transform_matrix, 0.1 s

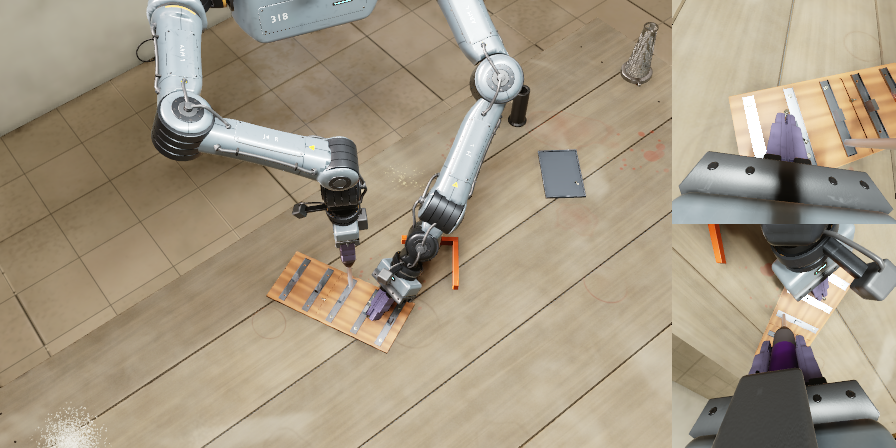R 445 -57 168, 0 0 -100, 99 -17 0, 34. L 538 -30 26, 22 -60 -77, -94 -34 0, 2. Base. Camera 1356 -250 1563, -57 11 -81, 28 96 -7
right matrix: 0.170 0.985 -0.001 0.445 0.985 -0.170 0.003 -0.057 0.003 -0.002 -1.000 0.168; gripper: 0.034
left matrix: 0.262 -0.940 0.217 0.538 -0.720 -0.340 -0.604 -0.030 0.642 0.002 -0.767 0.026; gripper: 0.002
base: 0.000 0.000 0.000

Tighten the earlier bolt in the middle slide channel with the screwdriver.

right matrix: 0.171 0.985 -0.001 0.444 0.985 -0.171 0.007 -0.057 0.007 -0.002 -1.000 0.165; gripper: 0.000
left matrix: 0.263 -0.940 0.217 0.537 -0.722 -0.341 -0.602 -0.030 0.640 0.002 -0.769 0.024; gripper: 0.000
